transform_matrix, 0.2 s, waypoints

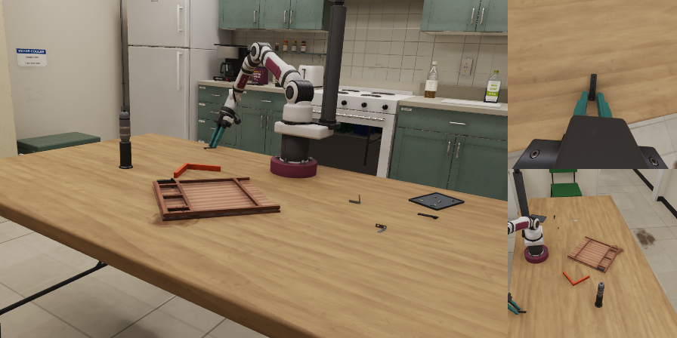R -106 -456 15, 45 -13 -88, -28 -96 0, 17. Camera 1334 661 406, -82 -51 -26, -54 84 5
matrix: 0.850 -0.279 0.447 -0.106 -0.247 -0.960 -0.131 -0.456 0.466 0.001 -0.885 0.015; gripper: 0.017

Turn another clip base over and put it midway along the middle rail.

matrix: 0.850 -0.280 0.447 -0.106 -0.247 -0.960 -0.131 -0.456 0.466 0.001 -0.885 0.013; gripper: 0.014
